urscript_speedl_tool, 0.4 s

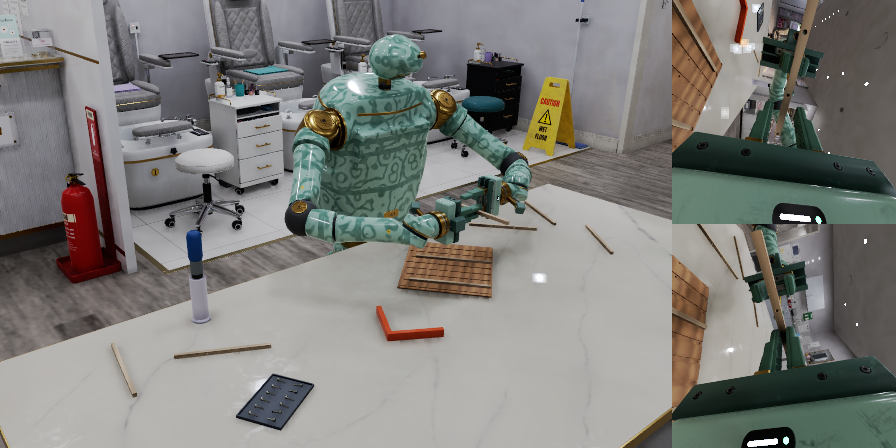R 354 625 1617, 79 0 61, 0 -100 0, 8. L 344 625 1681, -79 0 -61, 0 -100 0, 30. Base. Camera 816, 0 38 93, 100 0 0

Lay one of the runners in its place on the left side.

speedl(in_tool([0.005, -0.027, -0.007, 0.28, 0.07, -0.72]), a=5) # right
rq_move(255) # right
speedl(in_tool([0.001, 0.001, -0.125, 0.09, 0.00, 0.01]), a=5) # left
rq_move(186) # left
set_base([0.000, 0.000, 0.000])
